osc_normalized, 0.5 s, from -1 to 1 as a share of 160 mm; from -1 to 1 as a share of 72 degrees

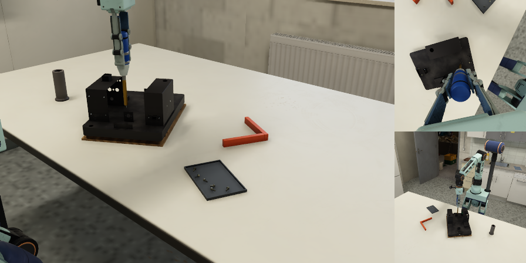R 458 -55 229, 0 0 -100, -84 -55 0, 36. Base. Camera -203 -953 514, 66 62 -42, 69 -73 0

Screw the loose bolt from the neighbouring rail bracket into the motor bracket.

[-0.017, -0.009, -0.190, 0.000, 0.000, 0.000, 1.00, 0.000, 0.000, 0.000]
